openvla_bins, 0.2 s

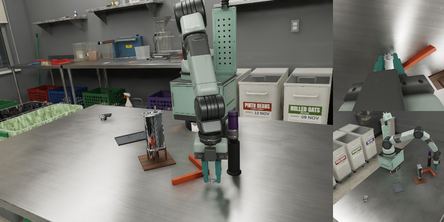R 140 203 830, 9 95 29, -97 2 23, 27. Camera 480, -9 -95 -29

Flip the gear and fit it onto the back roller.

121 100 125 126 113 123 46
